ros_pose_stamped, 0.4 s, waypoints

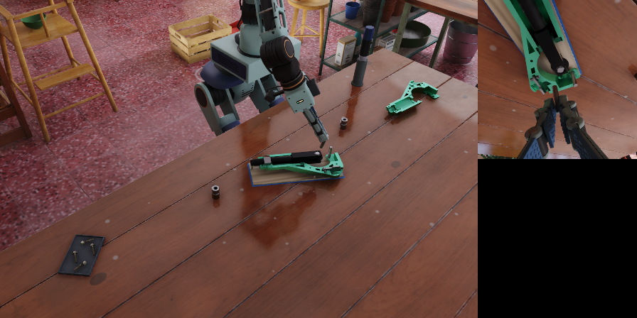R 503 -188 135, 39 33 -86, -72 69 -7, 8. Base. Camera 1044 -971 880, -56 48 -68, 66 76 0
pose: {position: {x: 0.5030, y: -0.1884, z: 0.1354}, orientation: {x: -0.389, y: 0.883, z: 0.074, w: 0.252}}
gripper: {position: 0.0079}
base: {forward: 0.0000, left: 0.0000, turn_left: 0.000}

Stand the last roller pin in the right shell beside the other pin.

pose: {position: {x: 0.5159, y: -0.1622, z: 0.1137}, orientation: {x: -0.337, y: 0.866, z: 0.130, w: 0.345}}
gripper: {position: 0.0000}
base: {forward: 0.0000, left: 0.0001, turn_left: 0.000}
